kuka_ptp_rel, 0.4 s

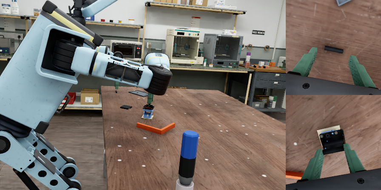R joints 107 15 -77 94 -103 100 107, 495 -24 93, 0 0 -100, 50 86 0, 42. L joints 88 79 -64 94 -96 84 4, 459 526 45, 0 -1 -100, -18 -98 1, 65. Torso joints 356. Base. Camera 6 -1199 422, 35 91 -23, 94 -34 7

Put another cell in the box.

R: PTP_REL {A1 -0.87, A2 0.05, A3 -0.68, A4 -1.21, A5 -1.07, A6 -1.17, A7 -1.23}
R: GRIP(29.2)
